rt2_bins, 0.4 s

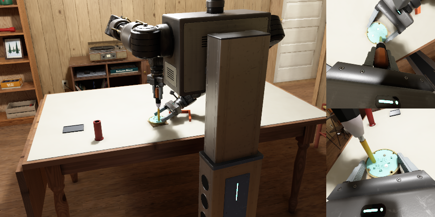R 530 70 796, -9 92 -38, 100 9 0, 91. L 507 83 930, 0 0 -100, -84 -54 0, 29. Base. Camera -955 549 1509, 87 -29 -39, -33 -94 -3

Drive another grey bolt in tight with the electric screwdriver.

0 128 128 128 128 128 128 45 128 128 128 128 128 128 255 128 128 128
